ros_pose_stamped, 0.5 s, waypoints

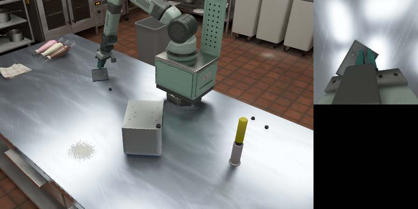R 103 -572 37, 4 -43 -90, -100 -9 0, 12. Camera 1136 790 892, -62 -54 -57, -66 75 0
pose: {position: {x: 0.1027, y: -0.5724, z: 0.0374}, orientation: {x: 0.721, y: -0.657, z: 0.164, w: 0.150}}
gripper: {position: 0.0120}

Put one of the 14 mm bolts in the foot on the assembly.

pose: {position: {x: 0.1030, y: -0.5736, z: 0.0194}, orientation: {x: 0.717, y: -0.660, z: 0.168, w: 0.151}}
